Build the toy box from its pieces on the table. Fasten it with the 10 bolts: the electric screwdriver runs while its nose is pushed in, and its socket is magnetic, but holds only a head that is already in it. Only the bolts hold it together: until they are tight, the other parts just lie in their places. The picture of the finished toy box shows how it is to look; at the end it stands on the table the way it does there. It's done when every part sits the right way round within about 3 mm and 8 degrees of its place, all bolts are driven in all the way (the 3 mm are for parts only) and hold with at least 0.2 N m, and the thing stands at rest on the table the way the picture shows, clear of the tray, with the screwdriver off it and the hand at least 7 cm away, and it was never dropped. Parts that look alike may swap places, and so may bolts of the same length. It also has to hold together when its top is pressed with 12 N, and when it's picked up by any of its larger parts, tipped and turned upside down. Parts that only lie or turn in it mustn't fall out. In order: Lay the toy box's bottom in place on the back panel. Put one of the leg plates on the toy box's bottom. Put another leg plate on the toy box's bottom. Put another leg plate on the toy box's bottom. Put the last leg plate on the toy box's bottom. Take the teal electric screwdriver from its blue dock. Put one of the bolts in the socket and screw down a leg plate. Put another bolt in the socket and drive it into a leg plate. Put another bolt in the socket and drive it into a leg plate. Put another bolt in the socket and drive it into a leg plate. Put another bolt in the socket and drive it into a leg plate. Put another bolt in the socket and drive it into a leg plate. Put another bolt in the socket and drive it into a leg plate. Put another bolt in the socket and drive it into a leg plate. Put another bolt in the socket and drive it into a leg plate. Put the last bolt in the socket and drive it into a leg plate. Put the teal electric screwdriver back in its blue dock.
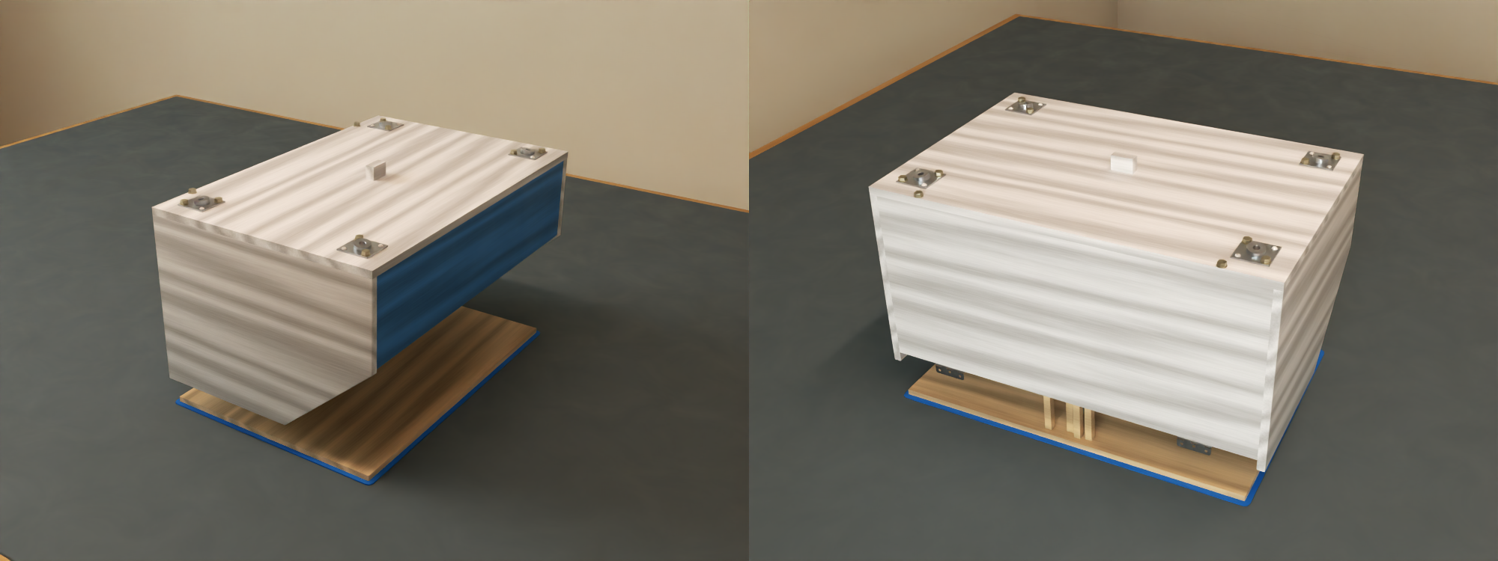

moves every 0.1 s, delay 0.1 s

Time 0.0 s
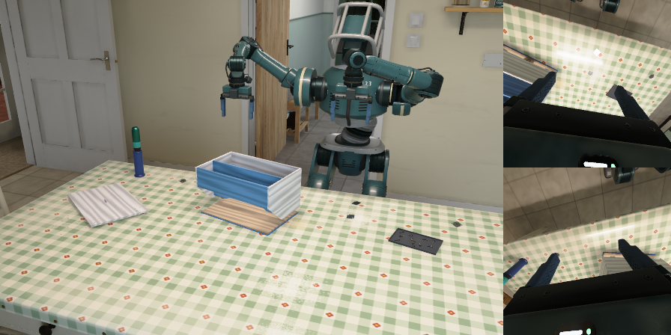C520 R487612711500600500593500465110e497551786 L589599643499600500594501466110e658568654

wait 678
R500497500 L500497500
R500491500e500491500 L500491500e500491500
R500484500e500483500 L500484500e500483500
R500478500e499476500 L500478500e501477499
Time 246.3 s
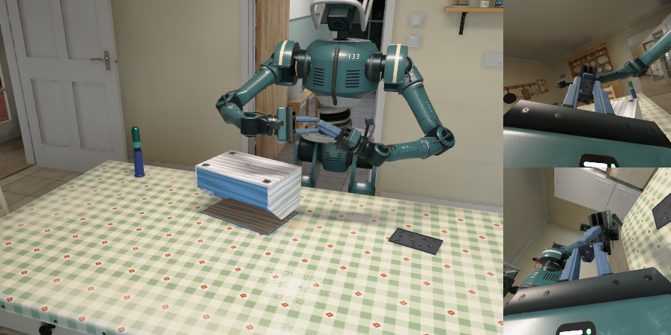C520 R554592608600501501500587451026e480594680 L554590609411457516492549587027e668615637

hold
hold
R499500500 L501500500
R497500500 L504500500e504497499
R494500500500500501500 L509501499499500500500
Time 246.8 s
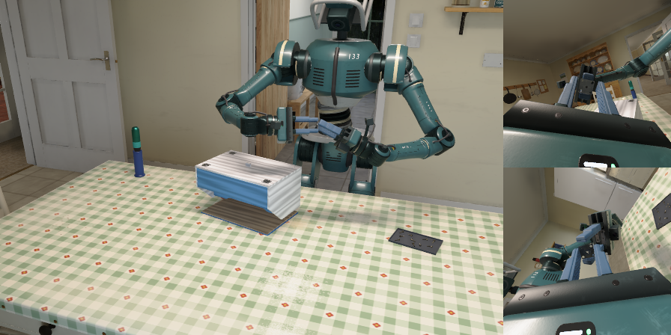C520 R554592608600501501500587451026e480594680 L555590609411457516492549587036e669615637

R491501501499500503500 L516502498498500498500
R489505502498500508500 L522506495496499495495
R489510504496499514500 L525512491493498489500
R490514506495499519500e487479503 L527520487489498483495
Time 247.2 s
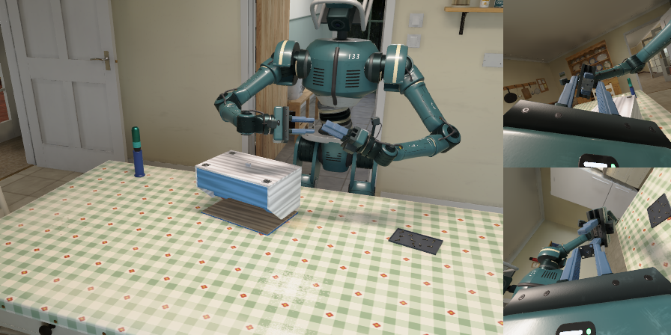C520 R550593609600509501493586449026e477590681 L562592608409463517494553585031e677610637

R492519508494498524500 L528526482485498478495
R492521508493498528500 L530530478483498475495
R491521508493497530500 L533532477482499473495
R490520508493496530500 L534533477481501473495
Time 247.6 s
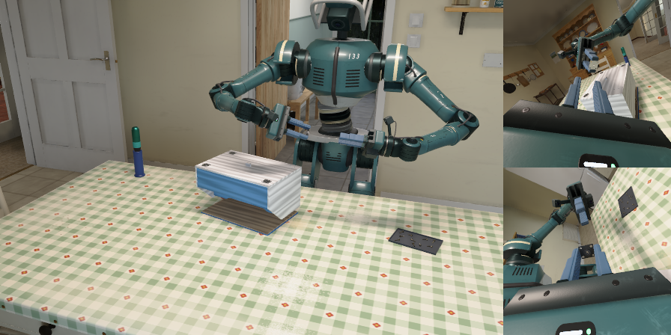C520 R546601612589545501465572441026e472580682 L574603600402499518512569571021e689594634

R491520508493495529500 L535533477481503472495
R490519508494494529500 L536533477482504472495
R490518508495494529500 L536533476483505472496e503476491
R490517509496494529500 L536533475483506472500
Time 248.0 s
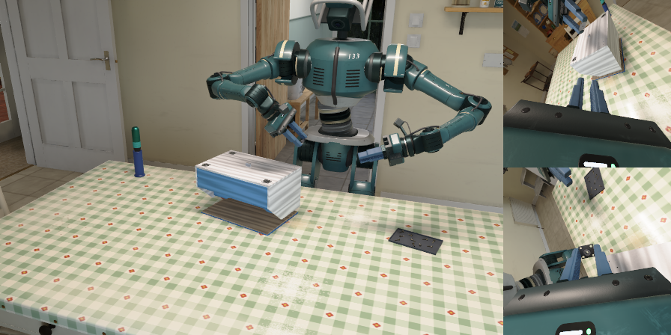C520 R542609615562578501443546431026e471571679 L590618590411543517545574549012e693582630

R489517509497494529500 L537531475484508472500
R489517507497493527500 L538530476485509472500
R490518506498494524500 L539529476486510472500
R492519506499495520500 L539528476487511471500
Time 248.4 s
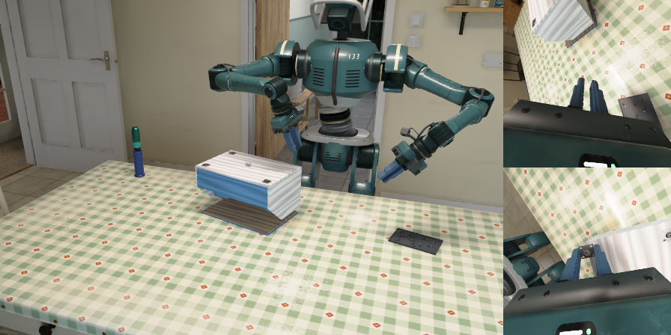C520 R538617619526597500437517424026e475564674 L606632580438578512577558526012e690578626

R493519505499496516500 L540527476488512471500
R495519503499496512500 L540527477489513471500
R497520502500497508500 L538526478491513472500
R498518502501499505500 L531522481493511476500
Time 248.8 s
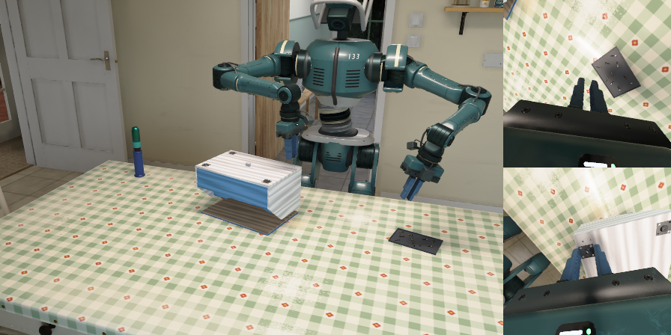C520 R535625620504600500440502420026e478564670 L623643570477597504597522503012e683576621

R499514501 L521515486496507483500
R500508500 L511508493498504490500e492497494
Re500498500 L504503497
R500500500 L500501499499501499500
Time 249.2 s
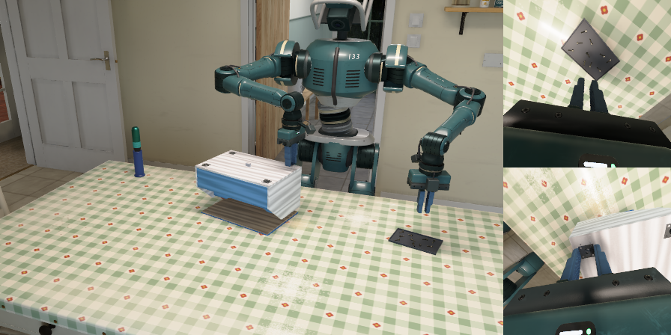C520 R535630621501600500440501420026e479566670 L632649564500600500600500493012e679575618

hold
L500501501
hold
hold
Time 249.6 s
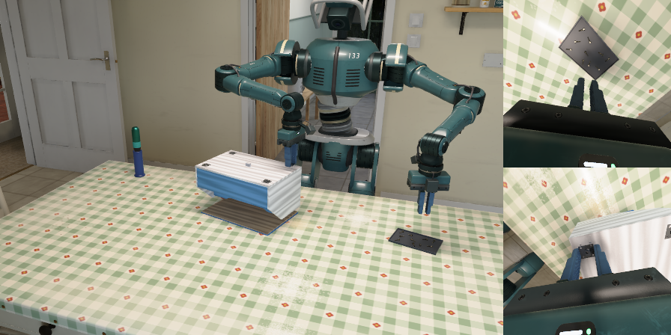C520 R535630621501600500440501420026e479565670 L632649564500600500600500492012e679575618

hold
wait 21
R500502500
R501504500
R501505501
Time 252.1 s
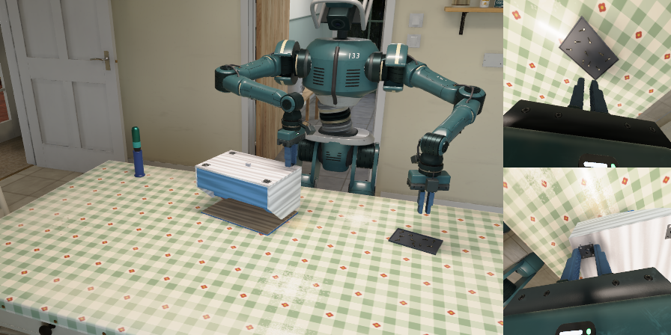C520 R535631621501600500440501420026e479566670 L632649564500600500600500492012e679575618

R501505500
R500504500
R500503500
R499503500
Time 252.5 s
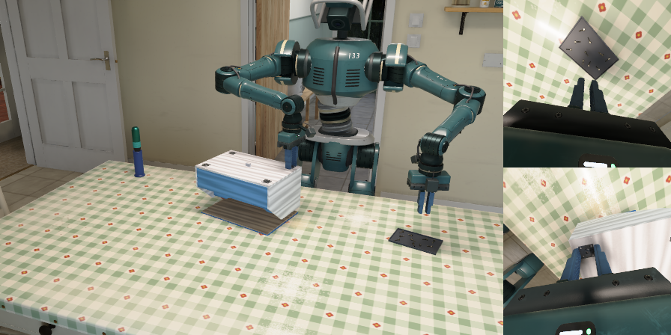C520 R535632621501600500440501420026e479566669 L632649564500600500600500492012e679575618

R500500500
hold
hold
hold
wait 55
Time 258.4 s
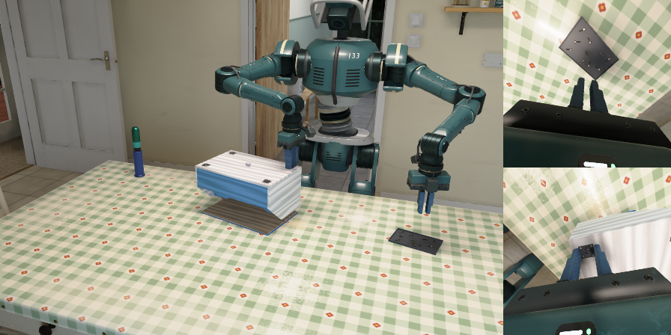C520 R535632621501600500440501420026e479566669 L632649564500600500600500492012e679575618

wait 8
R500500500500500500508
hold
hold
hold
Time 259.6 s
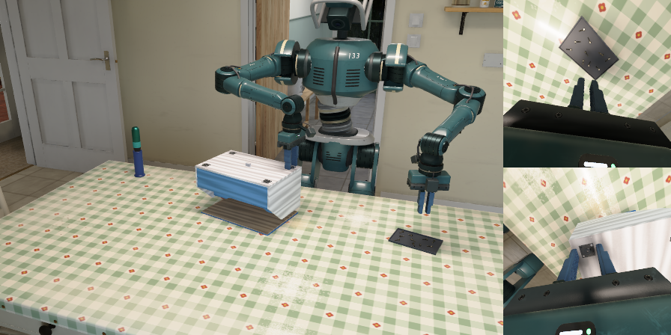C520 R535632621501600500440501420034e479566669 L632649564500600500600500492012e679575618

hold
R500498500
R500494500
R499487501
R497482502500500501528
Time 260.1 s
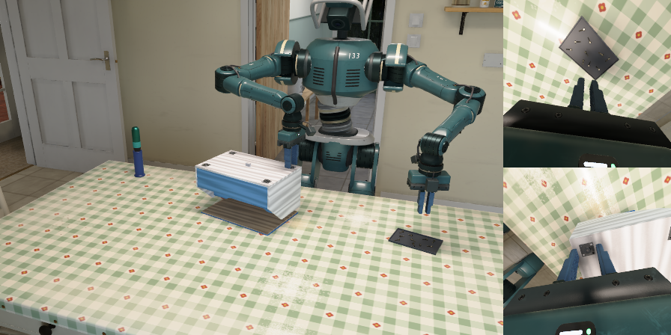C520 R535630621501600500440501420034e479565670 L632649564500600500600500492012e679575618

R491480506
R483480509501501501500
R473485516502501501500
R465491521502502502500
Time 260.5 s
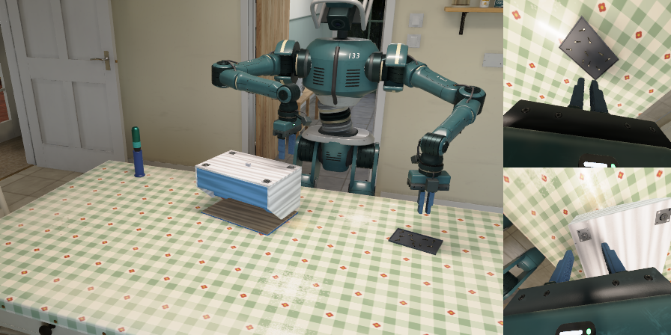C520 R528622625499600501440501420061e474561675 L632649564500600500600500492012e679575618

R459496526503502503500
R457499527503502503500
R456500528503502503500
R456500528504502503500
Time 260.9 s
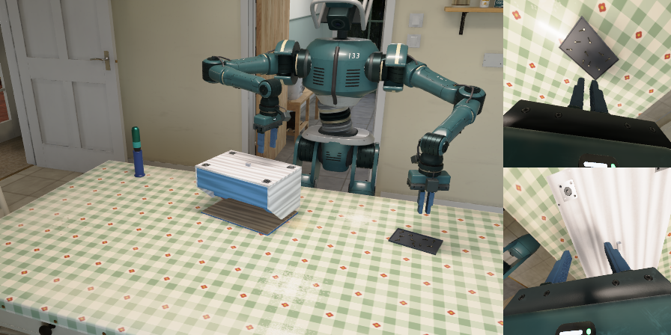C520 R510621636495600505437501422062e464560691 L632649564500600500600500492012e679575618

R456500527504502503500
R456499526503502503500e488495538
R455499527503502503500 Le500500500
R455498528503503503500e492497539
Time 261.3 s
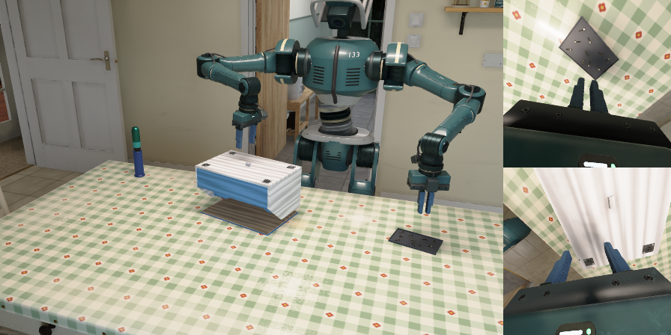C520 R490620648491599510435502424062e458559707 L632649564500600499600500492012e679574618

R455498528503503503500
R455497527503502503500
R455500528504502503500
R455499527503502503500
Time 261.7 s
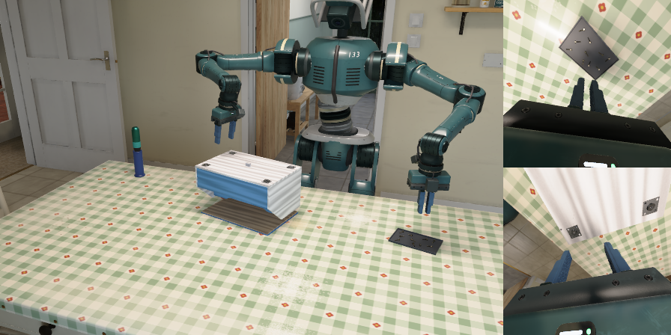C520 R471620660488598515432503427062e457558723 L632649564500600500600500492012e679574618

R455498525503502503500
R455497525503502503500
R455497525503502503500
R455498527503502503500
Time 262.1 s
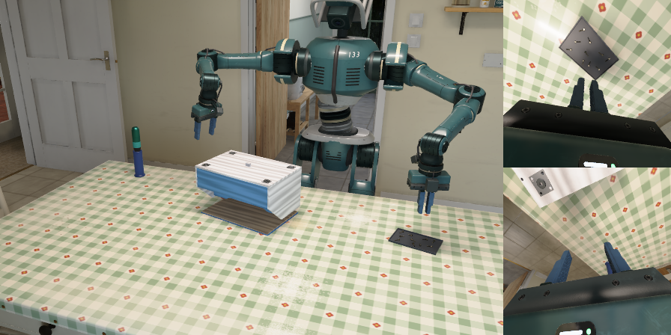C520 R452618671485597519430503429062e458558735 L632649564500600500600500492012e679574618

R455498528502502504500
R456498528502502504500
R456498527503502503500
R455498527503502503500
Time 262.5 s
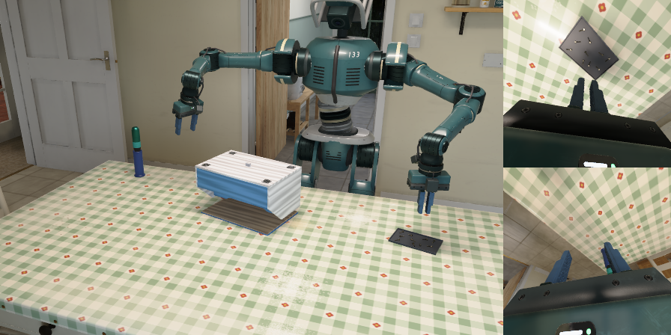C520 R432618683481595523427502431062e459558743 L632649564500600500600500492012e679574618

R455498527503502504500
R456498527502502504500e502504507
R456498527502502504500
R456498528503502504500
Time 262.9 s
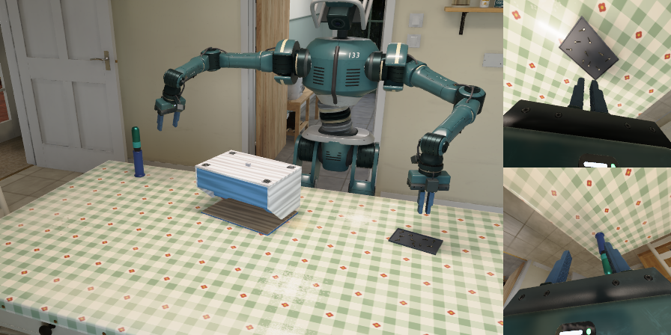C520 R413617695477593527425501434062e460559746 L632649564500600500600500492012e679575618

R456498527503502503500
R456499526502502503500
R460502523502501503500
R465507521502501503500
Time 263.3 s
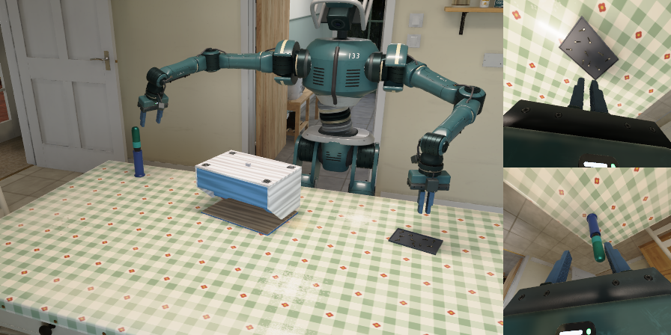C520 R395617706475591532423501436062e459559743 L632649564500600499600500492012e679575618

R471513518502501503500
R475517517
R480521515e497500488
R485524512500500501500
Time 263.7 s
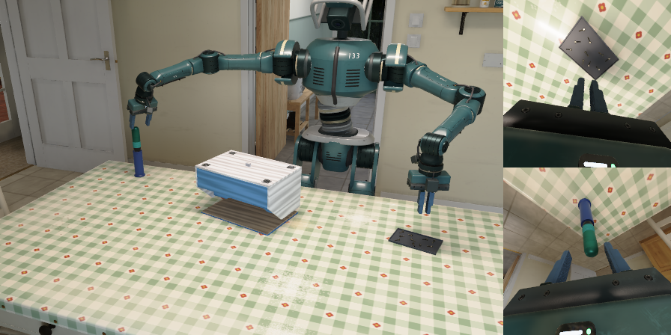C520 R383624714473590534423500437062e458560738 L632649564500600500600500492012e679574618

R490521508
R494515505500500501500
R498507502
R500503501
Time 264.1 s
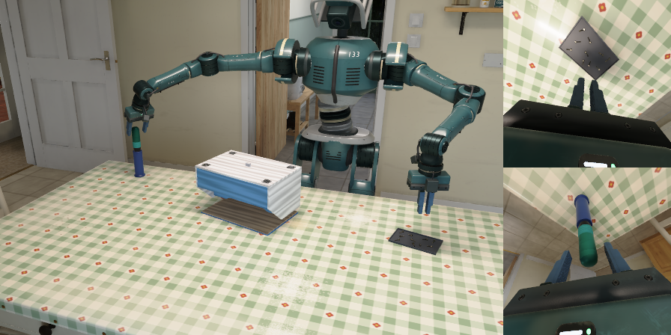C520 R380630716472590534422500437062e458562735 L632649564500600500600500492012e679574618

hold
hold
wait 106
R499501500 L500500500500499500503
R498504501 L499501502500495500500
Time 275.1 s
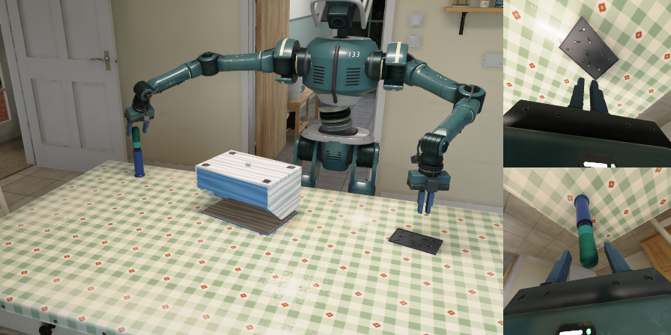C520 R380631717472590534422499437062e458562735 L632649564500600500600500493015e679574618

R498508502 L498503504500488500495
R496513504 L498506507500478500500
R494516505 L497509509500468500500
R494516505 L495511511500460500500
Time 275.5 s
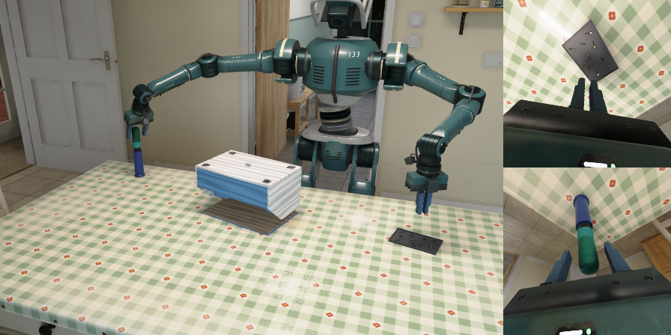C520 R379636718472590534422500437062e457564732 L631651567500600500597500524010e680575619

R496514505 L494512512500455500500
R498510504 L494514513499452500500
R499506503500500500460 L494514513499452500500
R499502501500500500460 L495514514500453500500
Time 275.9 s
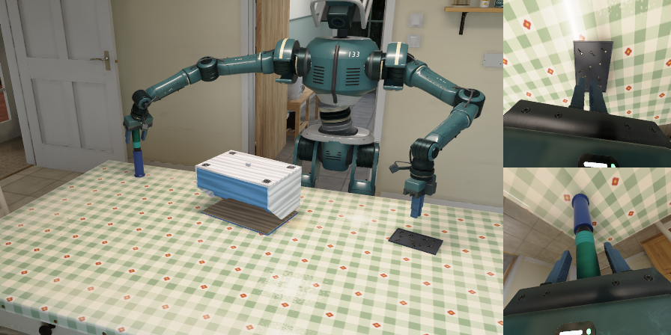C520 R378640720472590534422500437059e457566730 L627657572501600499560500580010e680579620

R500500500500500500460 L495514513500455501500
R500500499500500500460 L495516511500460501500
R500500500500500500460 L497518510500466500500
L497519509500472500500
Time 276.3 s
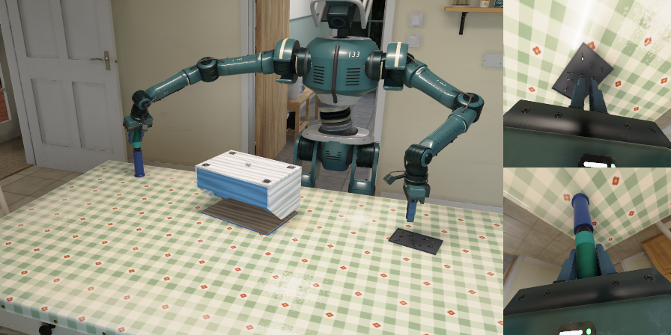C520 R377640720472590534422500437034e457566729 L625664577500600500505500600010e680583622

L498520507500478500500
L499522504500486500500
L499522502500492500500
L500516500
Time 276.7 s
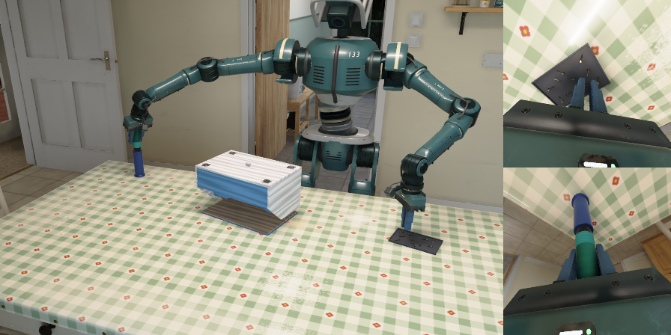C520 R377640720472590534422500437034e457566730 L625673579500600500481500598010e678587622

L500510499
L499505500
hold
hold
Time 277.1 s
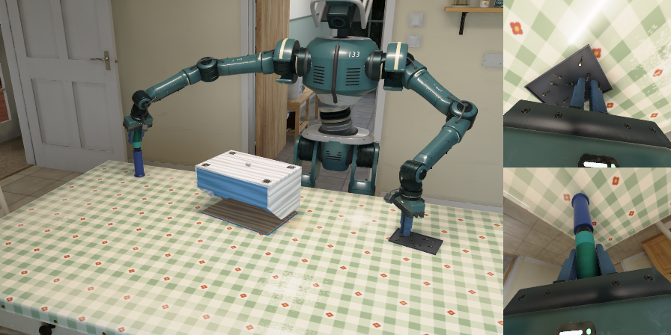C520 R377640720472590534422500437034e457566730 L624676578500600500481500598010e677588622

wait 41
L500502499
L499504499
L499505499
L500506499
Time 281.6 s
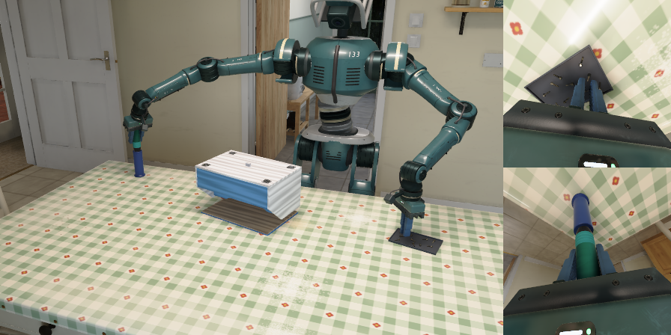C520 R377640720472590534422500437034e457566730 L624677578500600500481500598010e676589622

L500505500
L499504500
hold
hold
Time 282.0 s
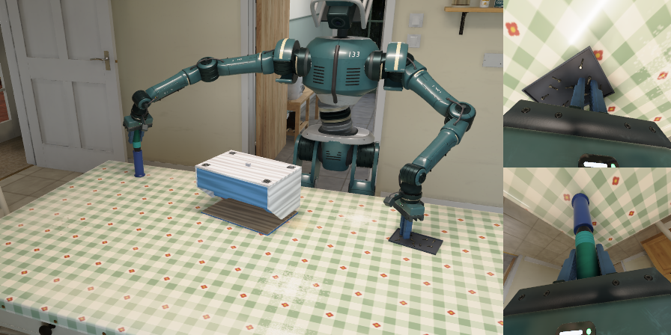C520 R377640720472590534422500437034e457566730 L624679578500600500481500598010e676590622

L500500501500500500497
hold
hold
L500501500500500500507
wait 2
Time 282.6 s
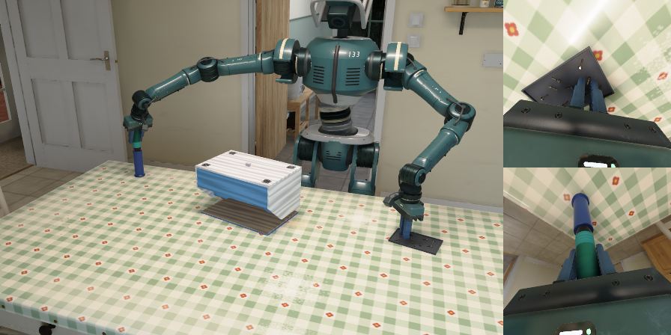C520 R377640720472590534422500437034e457566730 L624679578500600500481500598008e676590622

L500500500500500500507
L500500500500500500507
hold
hold
L500500500500500500497
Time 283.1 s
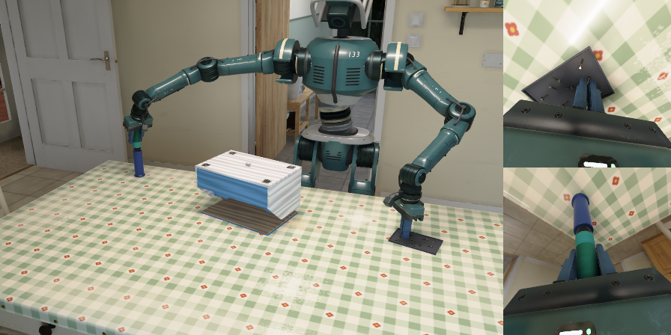C520 R377640720472590534422500437034e457566730 L624679578500600500481500598004e676590622

hold
hold
hold
hold
L500500500500500500507
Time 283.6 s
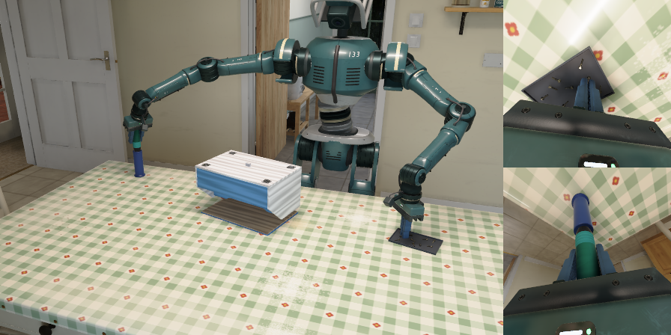C520 R377640720472590534422500437034e457566730 L624679578500600500481500598002e676590622

hold
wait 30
R500498500 L500499500
R500495500 L500496500
R500487500 L500492500
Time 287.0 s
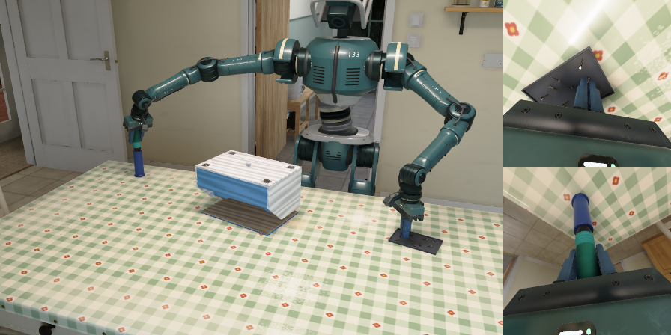C520 R377640720472590534422500437034e457566730 L624678578500600500481500598002e676589622

R500478500 L500487501
R500471499 L497482502500500503500
R500468500 L492477504500501506500e511488501
R501466500 L486476508501502510500
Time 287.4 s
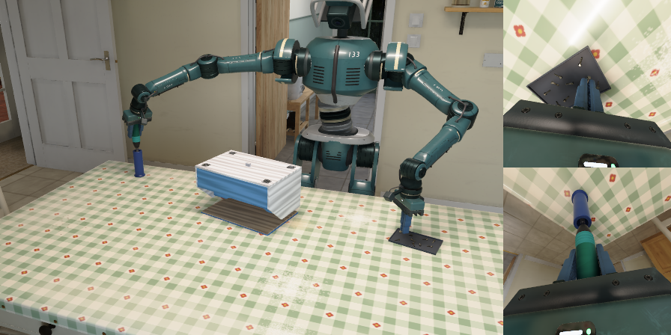C520 R377631719472590534423500437034e458562734 L623672579498600500481500598002e680586623

R501466501 L480478512502503515500
R501466501 L474480516502504520500
R500466500 L469481520501504524500
R502468498 L467481521501504527500
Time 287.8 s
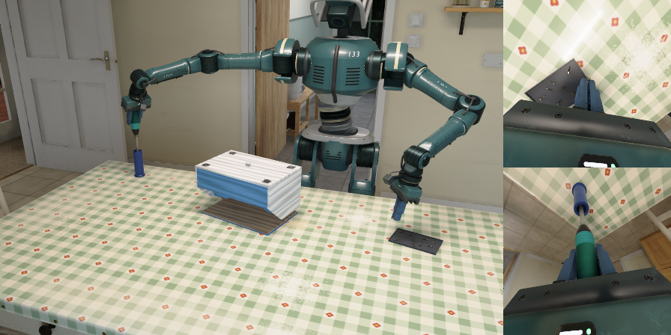C520 R378616720472590534422500437034e458559738 L613662585474596502487494599002e687584627

R507472495500498499500 L466480521501505528500
R516477490500495498500 L466480522500505528500
R527483485499491497500 L467479523499504528500
R536489480499489496500 L467477522499504528500
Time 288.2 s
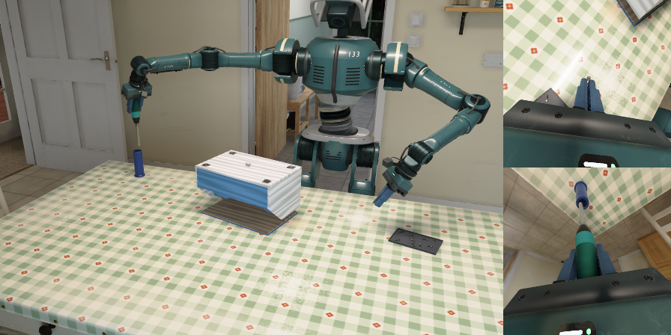C520 R382605717472591532426501433034e459557744 L599653594438578505497491599002e692586633

R542493476499487495500 L468476521499504528500
R545495474499486494500 L468476519499503528500
R545495474499486494500 L470476518498502527500
R545494473499486494500 L474476517498502524500
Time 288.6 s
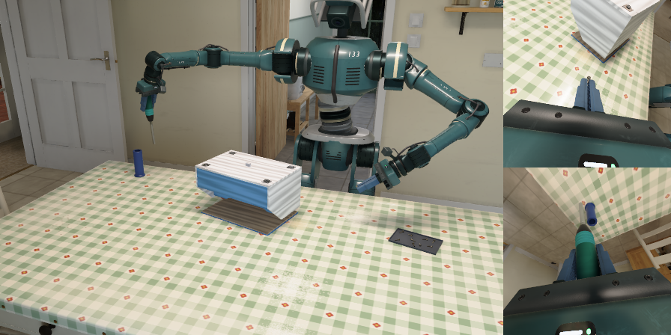C520 R400602707473593525440504420034e462556752 L585642602412547508505493600002e693595639

R544494472499485495500e502503506 L479476515498501521500
R544494473498485495500 L483477512499501517500
R547494474498485495500 L486479510499501513500
R548494475498486495500 L490483508499501510500e495507506
